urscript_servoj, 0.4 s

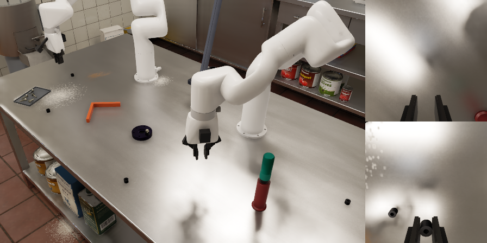R joints 57 -34 -106 127 -44 52 -24, 340 -697 88, 0 -1 -100, 5 -100 1, 16. L joints 72 -41 -74 143 -46 60 -99, 426 359 129, 0 0 -100, -77 64 0, 24. Camera 1080 887 861, -59 -55 -59, -68 73 0
servoj([0.9939, -0.6002, -1.8472, 2.2122, -0.7716, 0.9012, -0.4191]) # right
rq_move(210) # right
servoj([1.2634, -0.7069, -1.2843, 2.4999, -0.8032, 1.0492, -1.7293]) # left
rq_move(188) # left

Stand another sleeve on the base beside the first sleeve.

servoj([0.7456, -0.4830, -1.4714, 2.4554, -0.6522, 0.8569, -0.2722]) # right
rq_move(232) # right
